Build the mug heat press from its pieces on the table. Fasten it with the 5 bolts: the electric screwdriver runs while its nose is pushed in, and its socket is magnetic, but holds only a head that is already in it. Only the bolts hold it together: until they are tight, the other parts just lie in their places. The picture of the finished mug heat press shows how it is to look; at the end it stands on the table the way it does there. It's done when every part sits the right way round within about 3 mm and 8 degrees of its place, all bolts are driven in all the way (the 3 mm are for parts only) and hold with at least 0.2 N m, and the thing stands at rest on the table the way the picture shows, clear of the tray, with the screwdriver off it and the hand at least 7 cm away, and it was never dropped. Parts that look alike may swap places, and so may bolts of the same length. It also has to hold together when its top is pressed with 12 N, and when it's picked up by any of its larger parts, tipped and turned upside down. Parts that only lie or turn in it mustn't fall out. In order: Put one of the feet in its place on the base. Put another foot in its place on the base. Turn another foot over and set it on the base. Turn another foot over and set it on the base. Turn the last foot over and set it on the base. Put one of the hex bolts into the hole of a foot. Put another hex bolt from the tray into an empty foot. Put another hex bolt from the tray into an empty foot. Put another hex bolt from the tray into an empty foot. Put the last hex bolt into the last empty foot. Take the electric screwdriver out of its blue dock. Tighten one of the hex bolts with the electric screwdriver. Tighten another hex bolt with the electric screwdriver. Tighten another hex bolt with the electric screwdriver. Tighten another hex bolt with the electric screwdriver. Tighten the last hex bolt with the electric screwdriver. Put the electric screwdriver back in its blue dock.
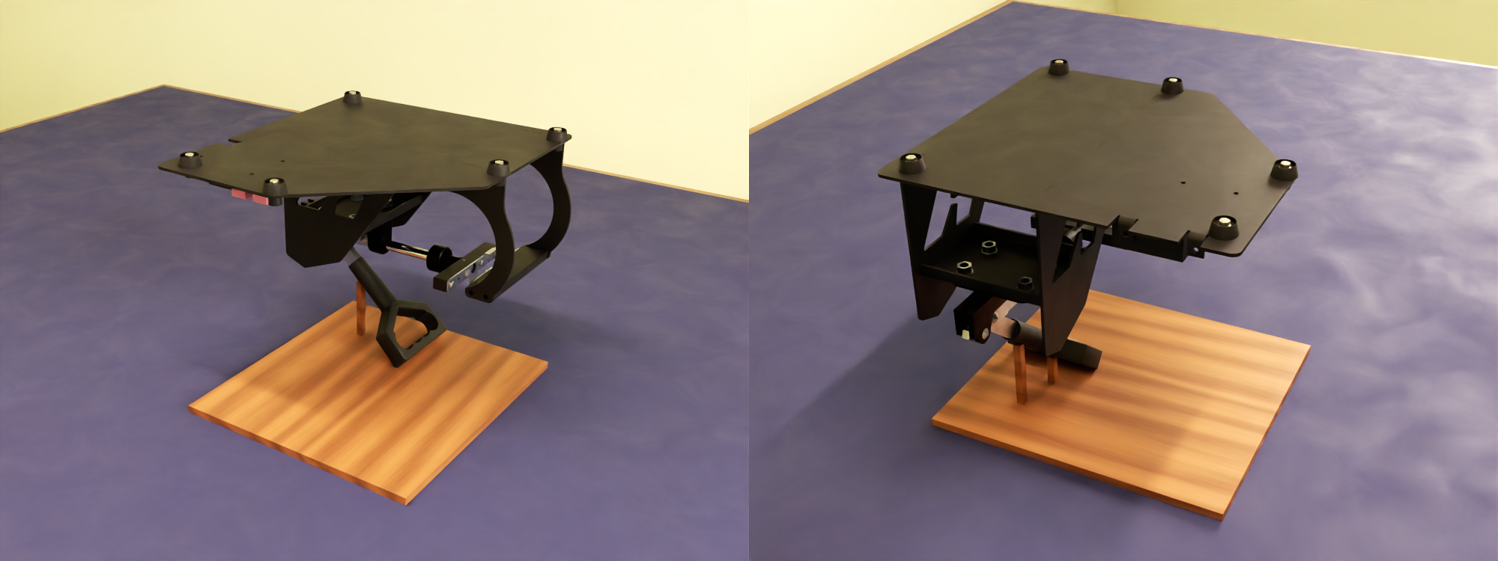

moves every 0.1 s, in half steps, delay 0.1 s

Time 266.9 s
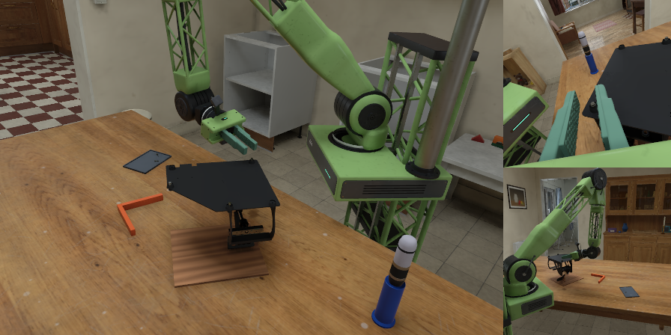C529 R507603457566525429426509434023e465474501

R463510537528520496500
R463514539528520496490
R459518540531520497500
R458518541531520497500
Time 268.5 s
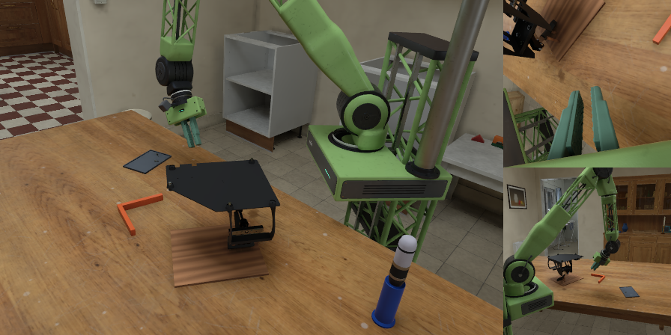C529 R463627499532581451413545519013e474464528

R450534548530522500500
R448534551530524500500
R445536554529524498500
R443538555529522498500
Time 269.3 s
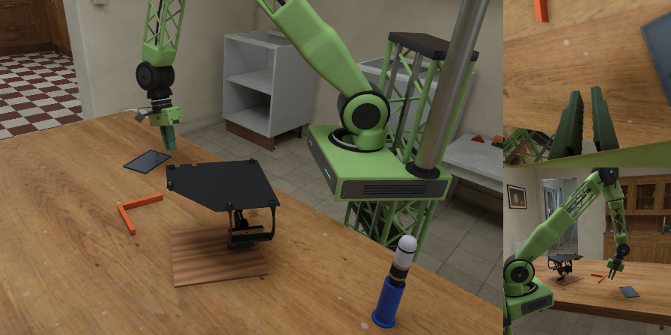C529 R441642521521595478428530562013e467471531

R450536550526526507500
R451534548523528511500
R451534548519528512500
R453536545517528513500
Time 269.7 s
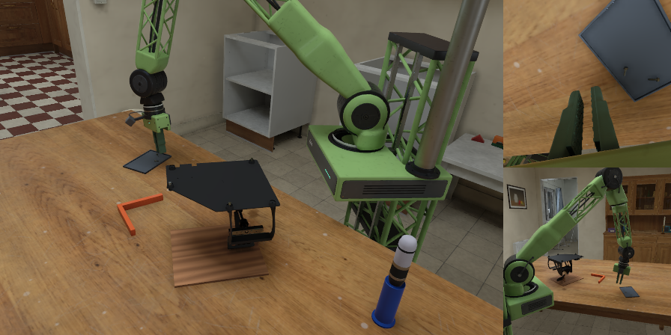C529 R429651533512599493444513582013e460478534

R459536539513528512500
R466534529510524511500
R476532522508516510500
R486528514505510507500
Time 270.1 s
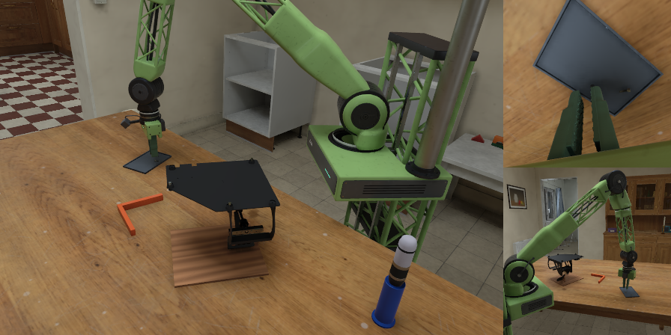C529 R421659540503600500458502591013e455485536

R495520508
R499514503
R500506500
hold
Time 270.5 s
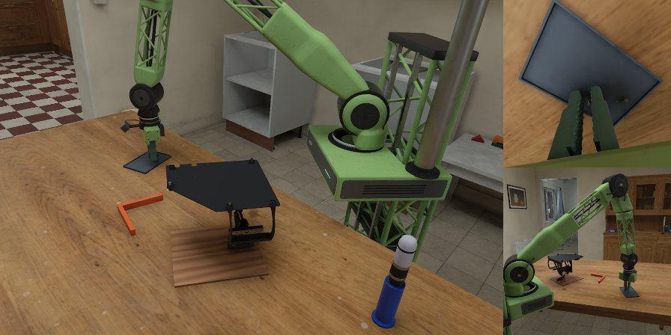C529 R420662542502600500460501592013e453487537

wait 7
R499502498
R501508497
R503512497
R501512497
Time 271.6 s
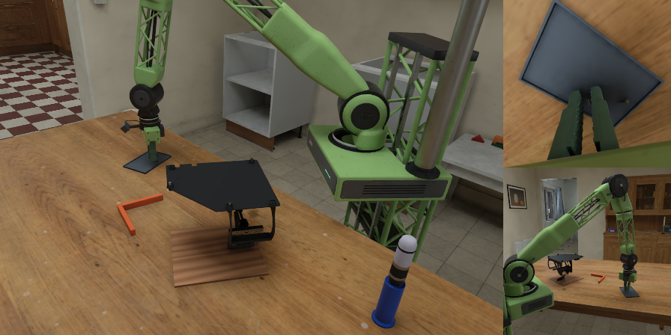C529 R420662541502600500460501592013e453488537

R501510497
R499508498
hold
R500502500
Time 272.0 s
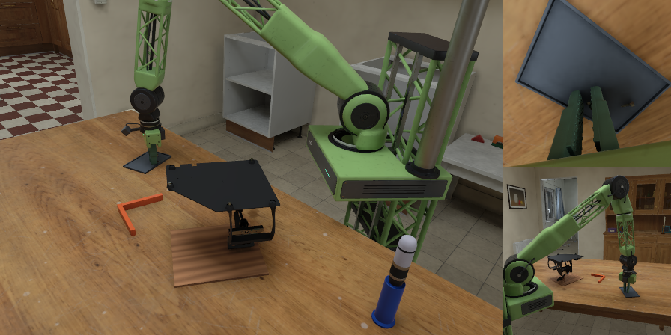C529 R421665541502600500460501592013e451489537

R500502500500500500487
hold
hold
hold
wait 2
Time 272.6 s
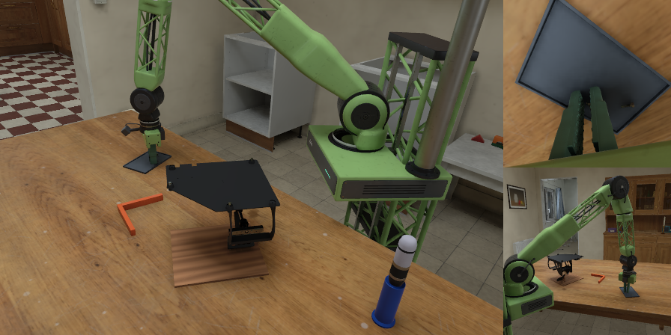C529 R420665541502600500460500592007e451489537

hold
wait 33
R502498499
R503488497500498500500
R505472490497494497500
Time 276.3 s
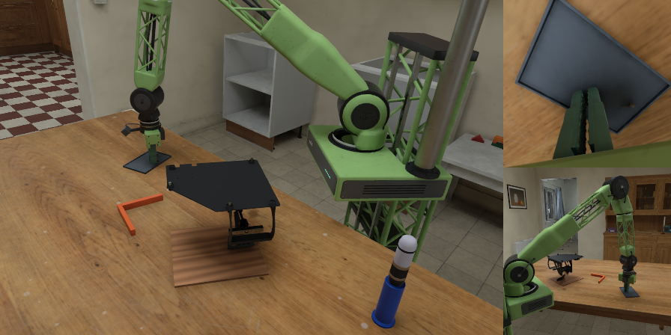C529 R421664541502600500460501592006e452489536

R511458471493486492500
R517450453490480489500
R523448436485476488500
R525450429478474491500
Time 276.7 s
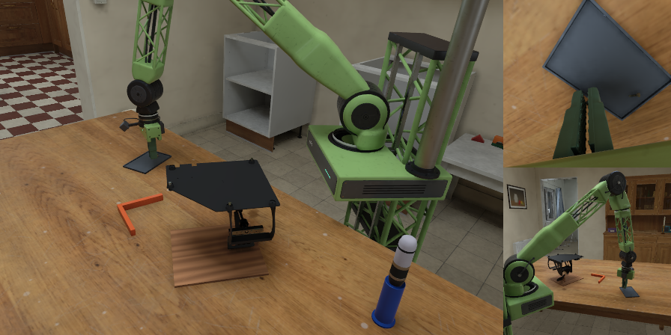C529 R423656535507600496451507587006e456483533

R527454422473476495500
R525454418470478500500
R527454418470480507500
R528454419470482511500
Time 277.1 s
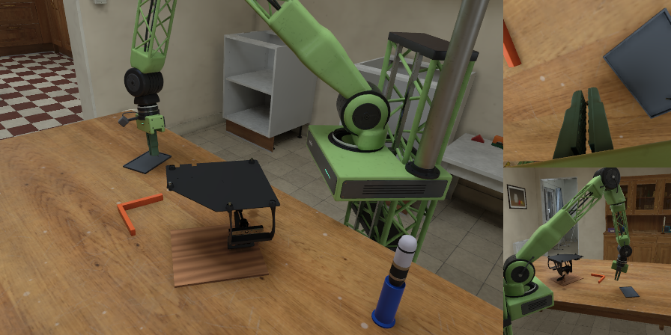C529 R429646518512597480437523574006e462475528

R528452419469484514500
R528452419469484515500
R527454424469482514500
R526458426469482514500
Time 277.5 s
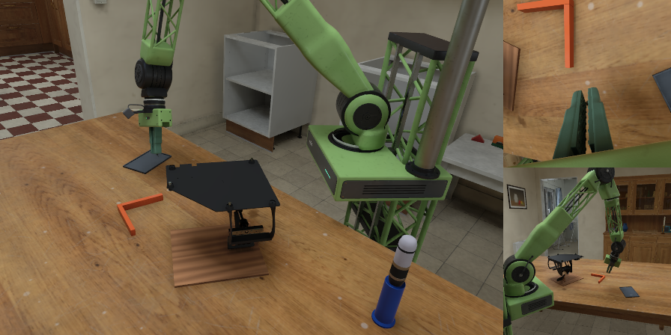C529 R435635500506592461425530559006e470468524

R527462428466484512500
R528462430467486514500
R526462431467486514500
R526460431468488516500
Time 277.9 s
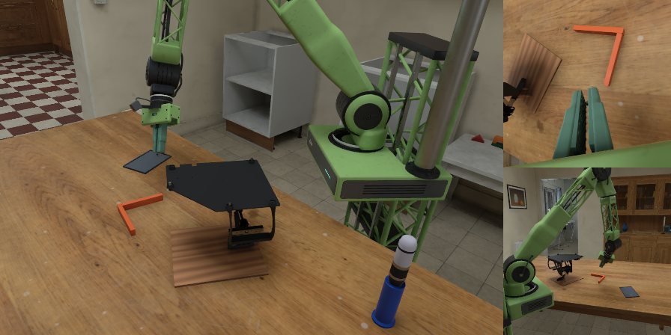C529 R441625482502579439415533540006e473464521

R526462431468490518500
R526460433468490518500
R526460433468490518500
R526462433467492521500
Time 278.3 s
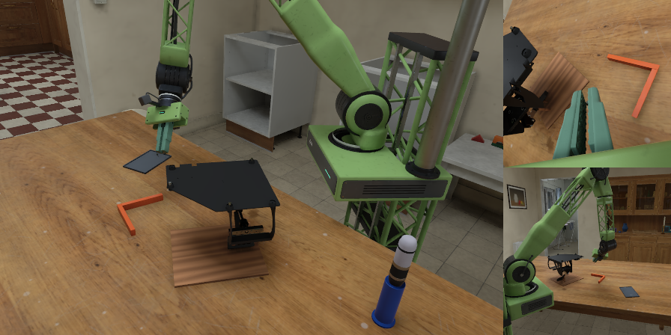C529 R446616467498564423408528525006e473464517

R525462435467492521500
R525464440469492520500
R525466440469492520500
R525470440470494522500
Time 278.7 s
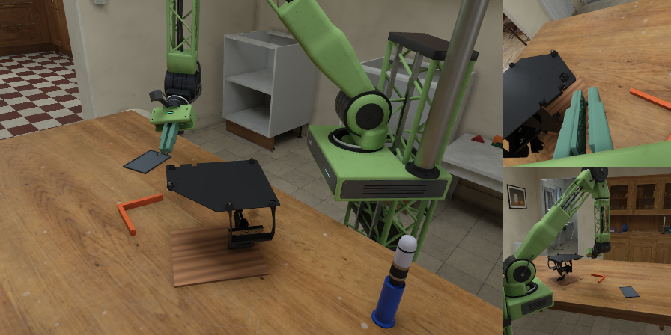C529 R452608453495544410403518515006e470467511

R522474445472494521500
R521480452473496519500
R517494464478496515500
R510506475484498510500
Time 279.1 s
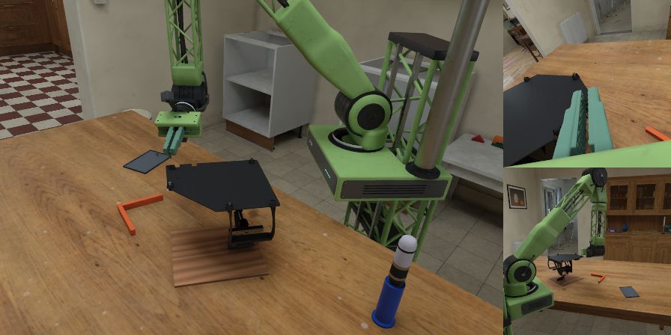C529 R456603442493525403401505509006e464474504

R506512487
R504512494496500501500
hold
hold
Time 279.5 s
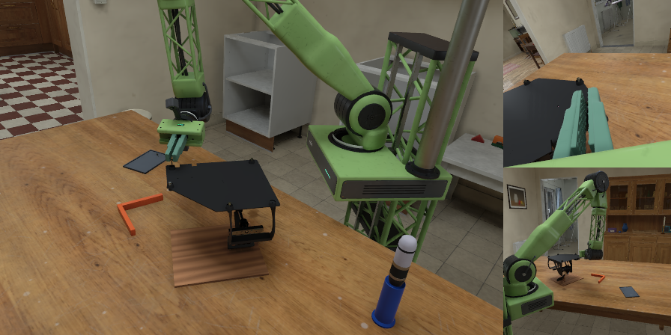C529 R458605440492519402400502508006e460479502

hold
hold
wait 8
R499502498
R499506498
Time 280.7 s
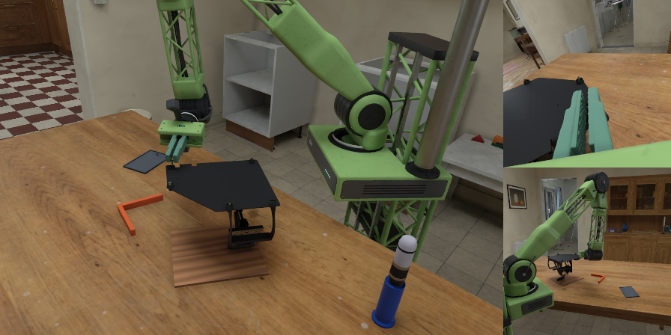C529 R458605440492519402400502508006e460479501

R499508498
R500508500
R500508500
R500506500
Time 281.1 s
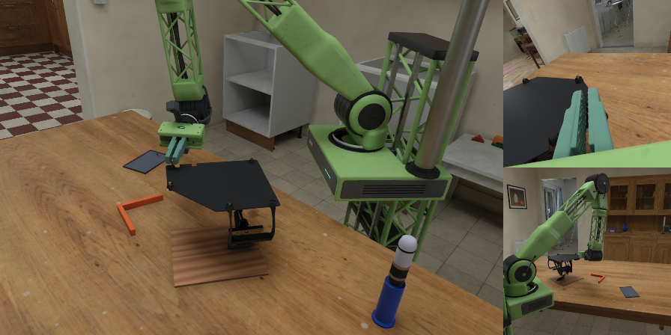C529 R458607439492519402400502508006e458481501

R500502500
hold
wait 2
R500500500501500502516
hold
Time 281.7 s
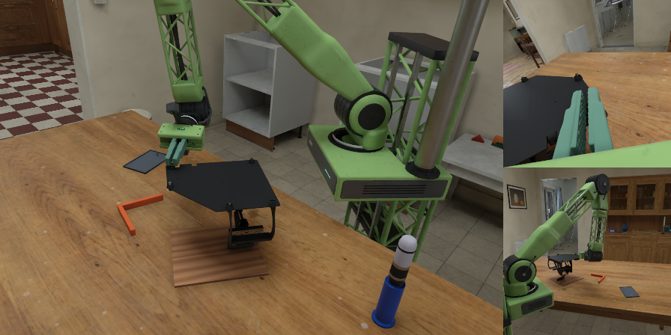C529 R458607439493519402400502508006e458481501

hold
hold
hold
hold
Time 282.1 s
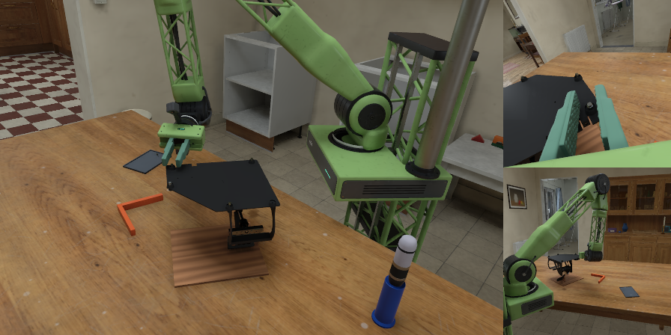C529 R458607439492519402400501508022e458481501

hold
hold
hold
hold
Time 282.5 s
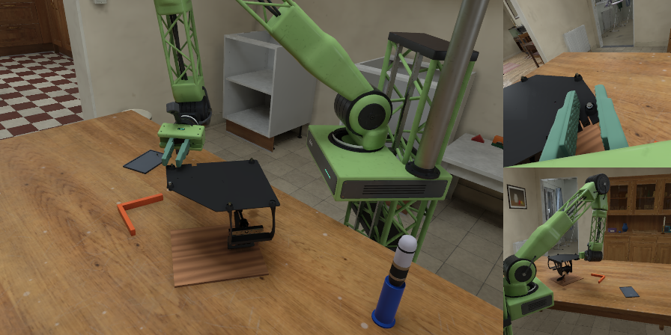C529 R458607439492519402400501508022e458481501

hold
hold
hold
hold
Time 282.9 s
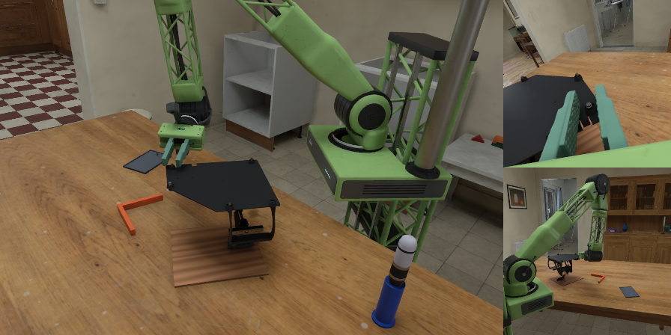C529 R458607439492519402400501508022e458481501

hold
hold
hold
hold
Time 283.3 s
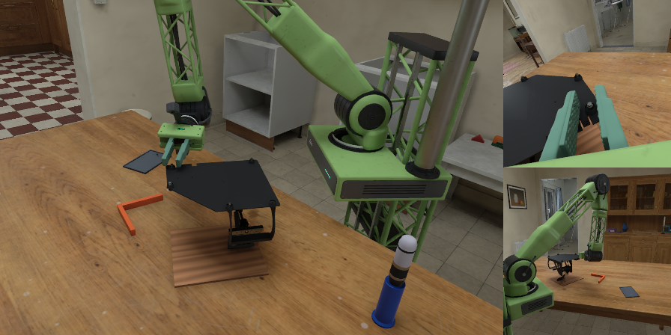C529 R458607439492519402400501508022e458481501

hold
hold
hold
hold
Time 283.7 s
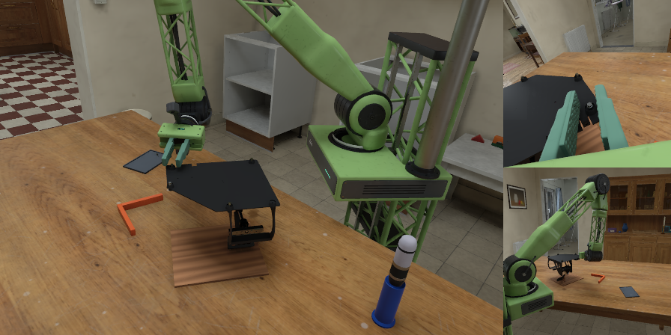C529 R458607439492519402400501508022e458481501

hold
hold
hold
hold
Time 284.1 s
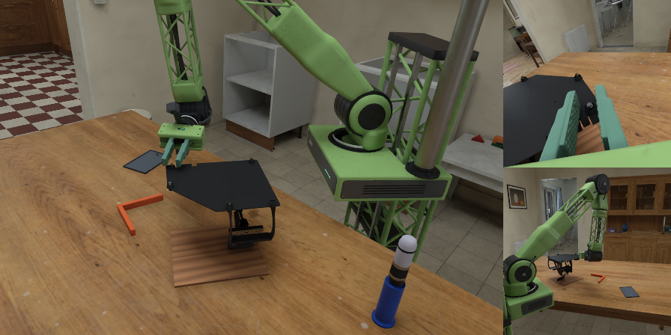C529 R458607439492519402400501508022e458481501

hold
hold
hold
hold
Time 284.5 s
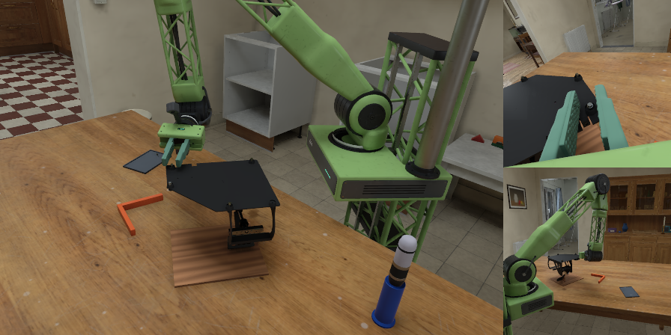C529 R458607439492519402400501508022e458481501

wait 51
R500492500
R501480502499498503500
R502476510499492509500
R499480522497484516500
R498486529497480520500
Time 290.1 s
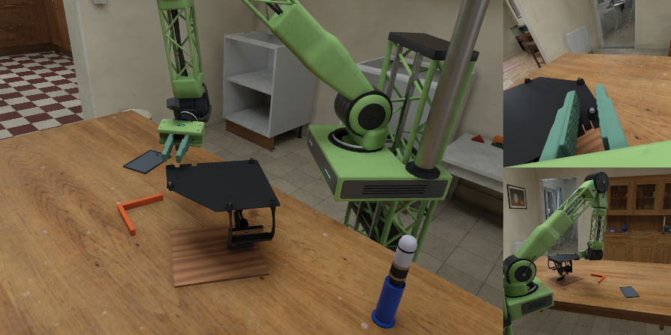C529 R458603441496519402400496504022e461477504

R497494531496476525500
R499498532496474525500
R498502535496474525500
R498504535495474527500
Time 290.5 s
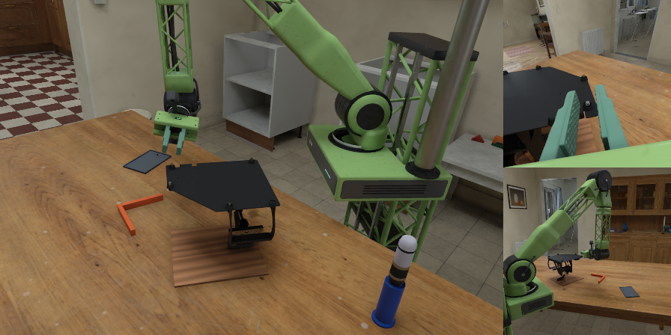C529 R457602448510517402403478486022e460478512

R497508533495476527500
R497510533496476525500
R498510535496474525490
R494512536496474525500
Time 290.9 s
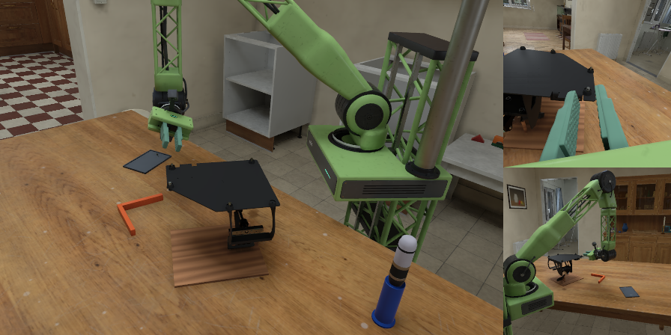C529 R457603455525517405414459470022e458480517

R494516536496474525500
R495518538499474526500
R494518541499474526500
R492520543496474525500
